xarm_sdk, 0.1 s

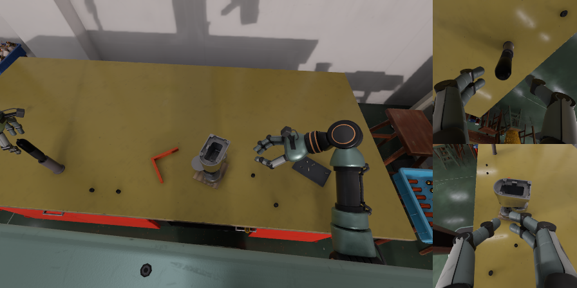R 439 -102 262, 6 77 -64, 100 -8 0, 14, tips 0 -16 146, 12 15 146, -12 15 146. L 430 748 231, -5 17 -98, -84 -54 -6, 70, tips 0 44 145, 12 -43 147, -12 -43 147. Base. Camera 123 9 799, 54 5 -84, 10 -100 0
right.set_servo_cartesian([439.2, -101.5, 261.5, -179.9, -50.2, 85.1])
right.set_gripper_position(95)
right.move_thumb(0.0, -16.1, 145.6)
right.move_index(11.5, 15.1, 146.5)
right.move_middle(-11.5, 15.0, 146.5)
left.set_servo_cartesian([430.2, 748.1, 231.1, -176.7, 9.9, -56.8])
left.set_gripper_position(470)
left.move_thumb(0.0, 44.1, 145.3)
left.move_index(11.5, -42.6, 146.9)
left.move_middle(-11.5, -42.9, 146.9)
base.move(0.0, 0.0, 0.0)

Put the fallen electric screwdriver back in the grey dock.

right.set_servo_cartesian([439.3, -101.6, 261.4, -179.9, -50.3, 85.0])
right.set_gripper_position(93)
right.move_thumb(0.0, -15.8, 145.2)
right.move_index(11.5, 14.7, 146.6)
right.move_middle(-11.5, 14.7, 146.7)
left.set_servo_cartesian([430.1, 748.1, 252.1, -176.8, 9.8, -56.8])
left.set_gripper_position(472)
left.move_thumb(0.0, 44.2, 145.3)
left.move_middle(-11.5, -43.2, 146.9)
